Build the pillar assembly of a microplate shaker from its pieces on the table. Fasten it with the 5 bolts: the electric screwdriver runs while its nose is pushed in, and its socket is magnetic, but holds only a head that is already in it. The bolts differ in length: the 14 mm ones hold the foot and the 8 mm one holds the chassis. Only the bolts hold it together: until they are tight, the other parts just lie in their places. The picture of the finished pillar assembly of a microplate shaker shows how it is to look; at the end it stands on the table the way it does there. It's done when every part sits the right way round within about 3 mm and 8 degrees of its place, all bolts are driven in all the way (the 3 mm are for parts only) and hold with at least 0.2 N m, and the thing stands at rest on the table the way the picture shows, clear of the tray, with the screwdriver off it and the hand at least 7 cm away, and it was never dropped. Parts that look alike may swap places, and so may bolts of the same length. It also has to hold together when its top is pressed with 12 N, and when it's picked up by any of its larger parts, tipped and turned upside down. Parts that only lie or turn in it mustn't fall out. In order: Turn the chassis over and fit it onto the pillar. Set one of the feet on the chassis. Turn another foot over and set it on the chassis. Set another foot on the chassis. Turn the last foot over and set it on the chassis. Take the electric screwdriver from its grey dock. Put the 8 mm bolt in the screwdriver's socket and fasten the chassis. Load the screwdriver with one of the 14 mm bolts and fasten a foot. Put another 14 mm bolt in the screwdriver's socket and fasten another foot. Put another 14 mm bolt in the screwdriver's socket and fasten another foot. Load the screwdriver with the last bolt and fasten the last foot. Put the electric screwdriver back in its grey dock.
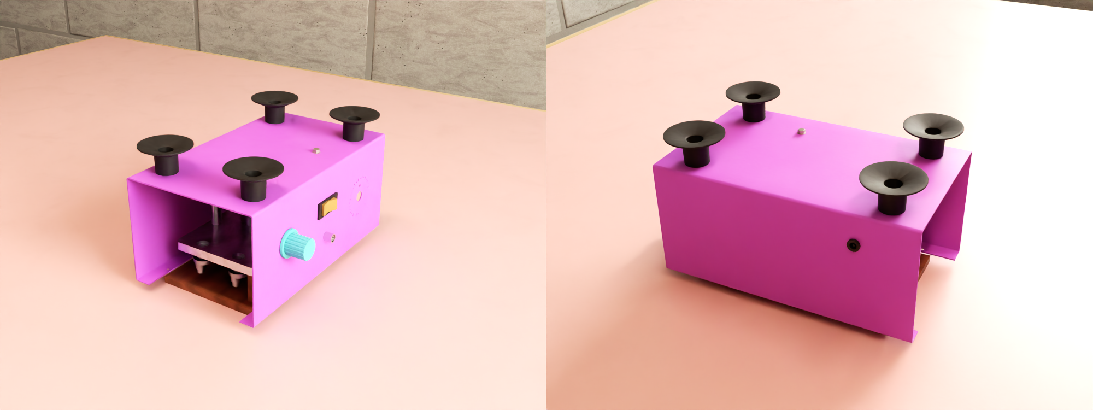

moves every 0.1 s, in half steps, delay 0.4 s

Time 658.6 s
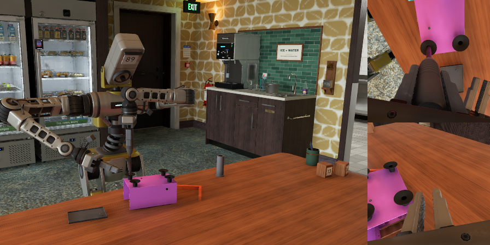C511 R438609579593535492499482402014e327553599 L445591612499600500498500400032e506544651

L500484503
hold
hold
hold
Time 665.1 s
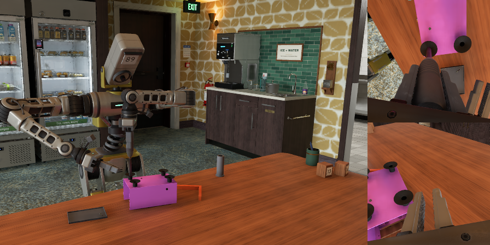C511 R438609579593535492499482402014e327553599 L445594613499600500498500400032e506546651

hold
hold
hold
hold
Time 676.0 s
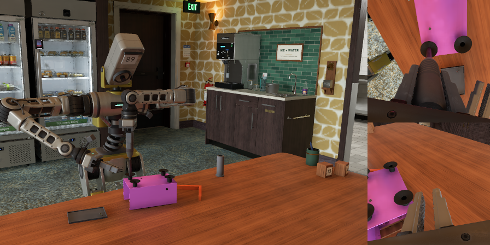C511 R438609579593535492499482402014e327553599 L445595613499600500498500400032e506543652

hold
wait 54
R500500500498500499500
R500502497492500501500 L500504500
R498506496483498502504 L500502500
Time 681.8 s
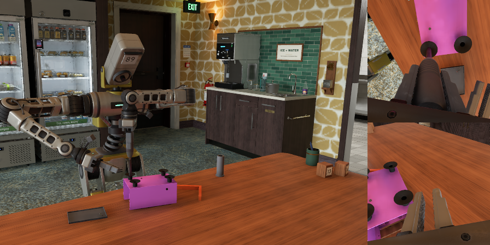C511 R438609579593535492499482402014e327553599 L445595613499600500498500400032e506543652

R498510496473496502500 L500498500
R495512496468496503500 L500494500
R495514496465494506500 L500492500
R495514496467494507500 L499486502
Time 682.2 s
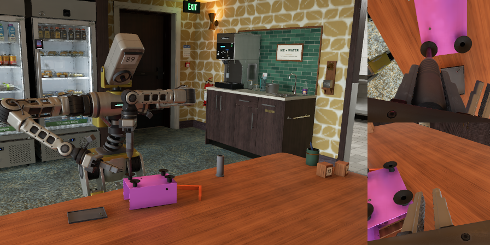C511 R438609579593535492499480402014e326554599 L445595613499600500498500400032e506543652

R495514496465494509500 L499480502
R494514498466494511503 L499482502
R492516497466492514500 L500484500
R494516495468492515496 L500486500
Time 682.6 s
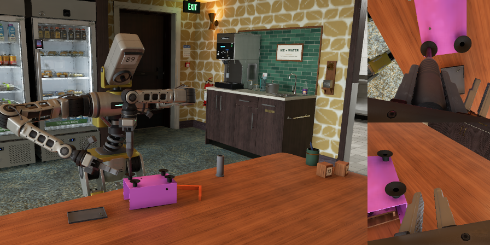C511 R437612578593535487503458409018e323561601 L445594613499600500498500400032e506543652

R494516495469492517500 L501486498
R492518497472490519500 L501484498
R492518497474490520500 L500484500
R492518497473490522500 L500484500
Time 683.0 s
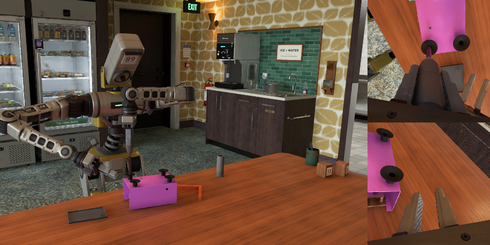C511 R437614577591538483510439421021e322567604 L445591613499600500498500400032e506541652

R491520498476488524500e510484490 L500484500
R492520497477486526505 L500484500500502500500
R492518497479486524500 L497484500499502502500
R491522498480486525497 L497484500499502502500
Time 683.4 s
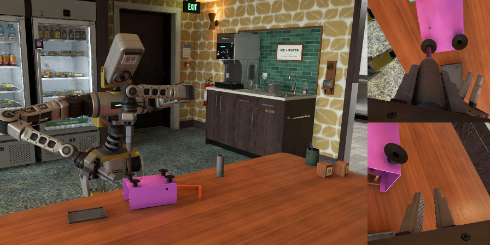C511 R435618576586546479524426438017e322567603 L445588613498600500498500400032e506540652

R493518499482484526500 L497482500499504502500
R493518499483482528500 L494484501498506503500
R491518498485482529500e519482482 L493486499498506503500
R491518498486482527500 L492486501498506503500
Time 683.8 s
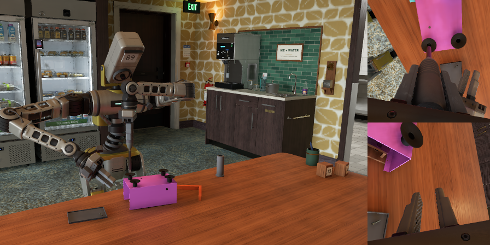C511 R433623575578558478545422457022e324564601 L445585613498600500497500400032e505537652

R491518498489480527500 L492488501498506503500
R490518500489478527504 L492490501498506503500
R492516501489478527500 L492492501498506503500
R492518501492478527500 L492492501496506505500
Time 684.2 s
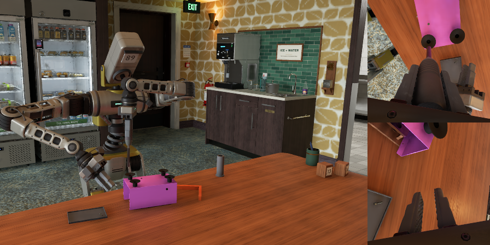C511 R431627575568570479565429474019e328561598 L444581613496600498494498400032e505536653

R490516500492476527500 L492494501496506505500
R490516500493474525500 L493494499498506503500
R490514500496474525500 L493492499499504502500
R492514501496474525500e534482483 L493492499498504503500
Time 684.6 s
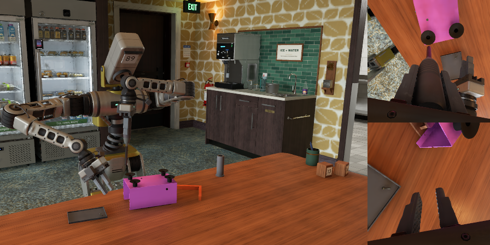C511 R430630575557580482579440489023e332559594 L442580613494600497490497401032e505536653

R493514499494474523500 L493494502498504503500e500504500
R491514498496472522500e531488486 L494494501498504503500
R490514500497472523500 L494494501499504502500e497504500
R491510498497470520500e533488487 L494494501497504500500
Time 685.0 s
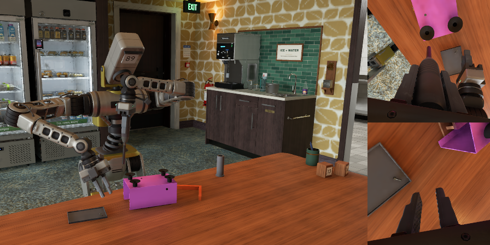C511 R427634575542590488591459509023e338556591 L440578613491599495486494401032e505536653

R490514503498470522500 L496498502499504502500e500506500
R493508499498470519500e533488490 L496494499498504503500
R493512499501470518500 L496498502
R495506496499468517504 L497492500499502502500
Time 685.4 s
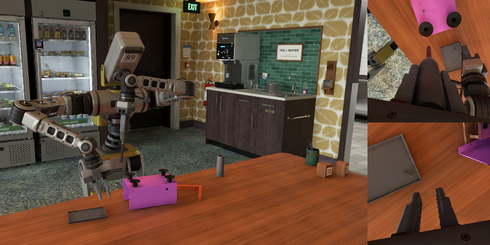C511 R426637575528596492592475529023e345554588 L439577613489599494483492402032e505536653

R492510501499468517500 L497496500499502502500
R492510501502468517497 L497498500499502502500
R494510498502470514500 L497496500
R496508499501474511500
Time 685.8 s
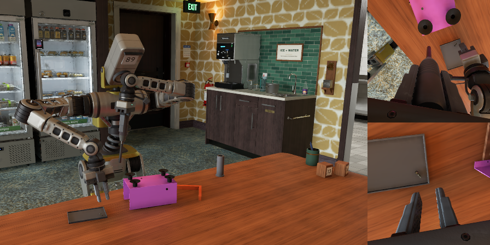C511 R424639575516599496586488550023e351553586 L438577613488599493480491402032e505537653

R497506500501480508500 L500496500500502500500
R497504500501488506500 L500498500
R499502502500494503500
hold
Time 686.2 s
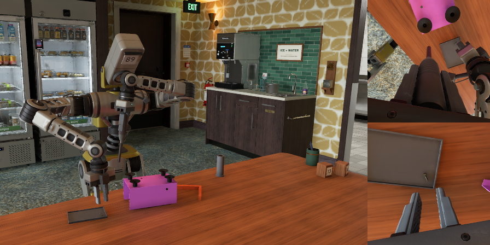C511 R422642575504600499572498569024e357553585 L437576613487599492479490403032e505537653

R500500500 L499498502
hold
hold
hold
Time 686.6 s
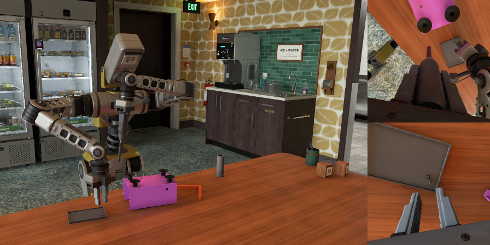C511 R422643575499600500565500576024e359553584 L437576613487599493478490403032e505537653

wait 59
R499506502500500500487
R494522508
R489538514500502500500
R486544517
R488542516
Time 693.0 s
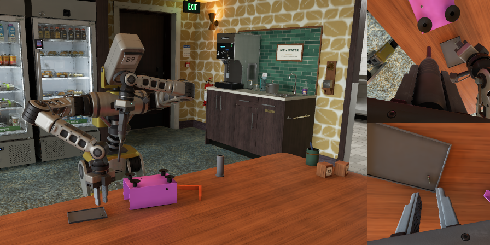C511 R422643575500600500565500576024e359553584 L437576613487599493478490403032e505537653

R493532509
R496522505
R499518502
R498514499
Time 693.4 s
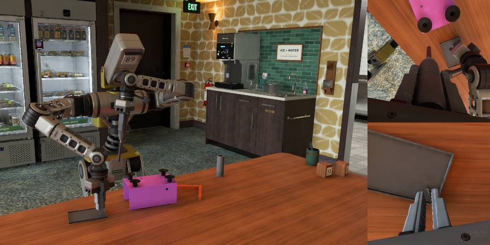C511 R419651578499600500565500576011e359556584 L437576613487599493478490403032e505537653

R498508499
hold
hold
R500498500500502500496
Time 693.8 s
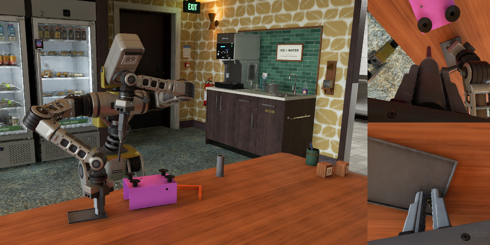C511 R419656579500600500565500576011e359559584 L437576613487599493478490403032e505537653

hold
hold
R500500500500500500497
hold
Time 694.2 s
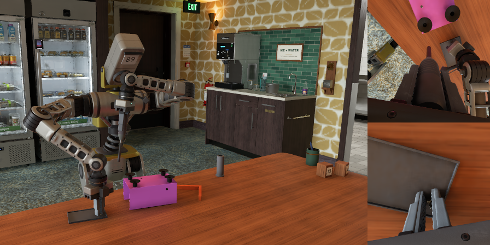C511 R418656578500600500565500576011e360560584 L437576613487599493478490403032e505537653

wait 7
R500498500
R500490500
R500482500
R500482500 L500498500
R497486500
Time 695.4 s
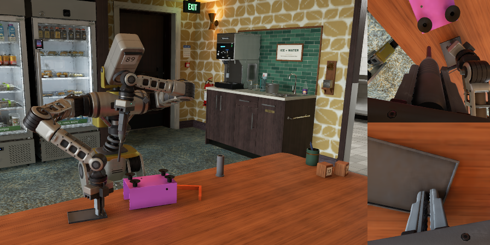C511 R418656578500600500566500575006e359560584 L437576613487599493478490403032e505537653

R486492502
R478498503
R483508502
R494516501
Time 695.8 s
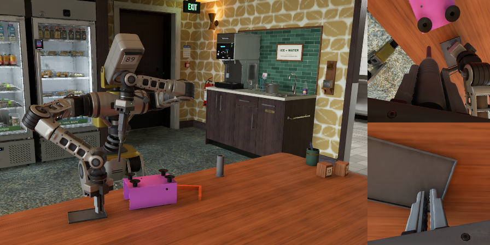C511 R418653578500600500566500575006e358558584 L437576613487599493478490403032e505537653

R500518500
R502516501
hold
R500504500500500500504
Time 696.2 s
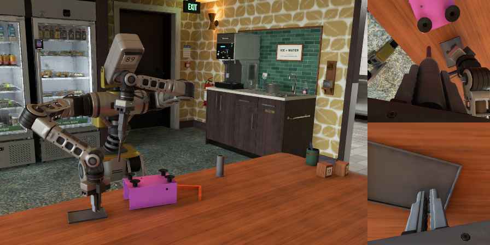C511 R415652579500600500566500575006e355558585 L437576613487599493478490403032e505537653

R500500500
hold
hold
hold
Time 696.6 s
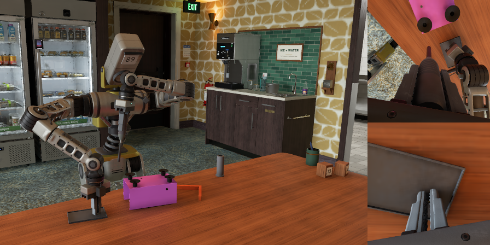C511 R415656579500600500566500575006e356559585 L437576613487599493478490403032e505537653

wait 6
R507500495
R514500488
R517500485
R515502487
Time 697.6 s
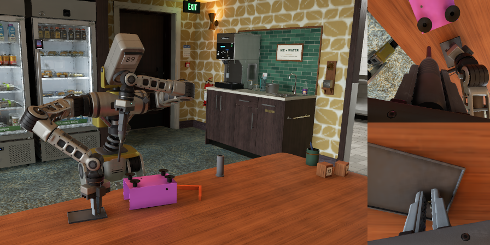C511 R415656579500600500566500575010e356559585 L437576613487599493478490403032e505537653

R510502490
hold
hold
R500502500500500500490
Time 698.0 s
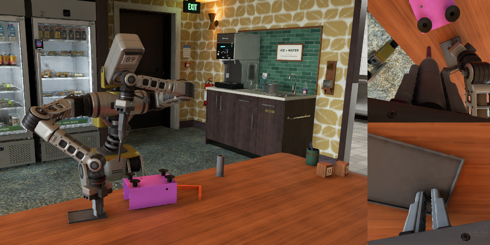C511 R418656577500600500566500575010e358560584 L437576613487599493478490403032e505537653

hold
hold
hold
hold
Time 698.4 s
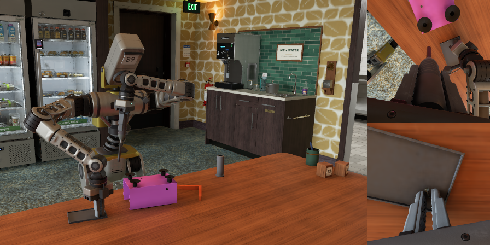C511 R419656576500600500566500575010e360560584 L437576613487599493478490403032e505537653

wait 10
R499492502
R500466503
R503448505504504501500
R505448514513512505500
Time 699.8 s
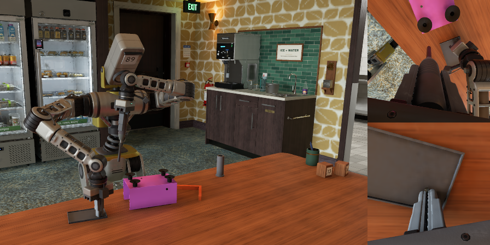C511 R419656576500600500566500575002e360560584 L437576613487599493478490403032e505537653

R505460519524518508500
R506472525527520511500
R506480528528520509500
R506484528528520509500
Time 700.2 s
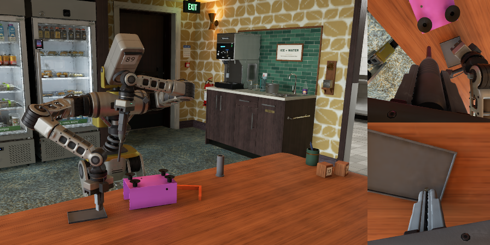C511 R419650576499600501567499574002e358557584 L437576613487599493478490403032e505537653

R507486526528520509500
R509488525527520511500
R509486525527520511500
R509486527527520511500
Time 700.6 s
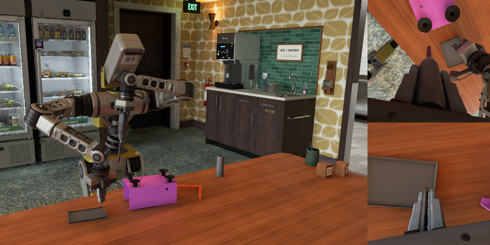C511 R420643582494597523578490562002e360556584 L437576613487599493478490403032e505537653

R509484527527520508500
R509484527528520509500
R509482525528520509500e513508500
R510482526527520511500
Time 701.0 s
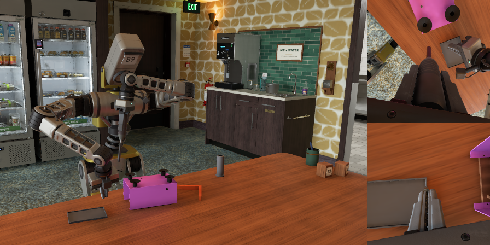C511 R422640588492590543587486547002e364559583 L437576613487599493478490403032e505537653

R510484526525522510500
R509484525525522510500
R509482525528520509500
R512482524528520509500
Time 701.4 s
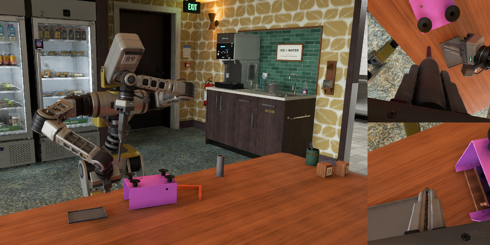C511 R424637593493580560593484532002e367561583 L437576613487599493478490403032e505537653

R512482524527520511500
R510480523527520511500
R511482521528520509500
R511482519527522508500
